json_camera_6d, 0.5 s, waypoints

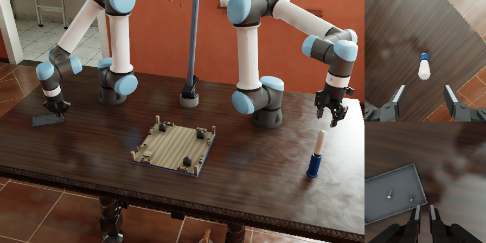R -598 -40 1860, 0 66 75, 100 3 -3, 14. L 546 -13 1435, -2 83 55, 45 50 -74, 63. Camera 1075, 1 -83 -56
{"right": {"position": [-0.598, -0.040, 1.860], "rotation": [0.043, -0.751, 0.659, 0.999, 0.035, -0.025], "gripper": 0.014}, "left": {"position": [0.546, -0.013, 1.435], "rotation": [0.892, -0.231, 0.387, 0.450, 0.501, -0.739], "gripper": 0.063}}

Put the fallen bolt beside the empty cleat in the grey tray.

{"right": {"position": [-0.500, -0.028, 1.798], "rotation": [0.275, -0.684, 0.676, 0.960, 0.164, -0.225], "gripper": 0.026}, "left": {"position": [0.546, -0.013, 1.435], "rotation": [0.892, -0.229, 0.388, 0.451, 0.500, -0.740], "gripper": 0.063}}
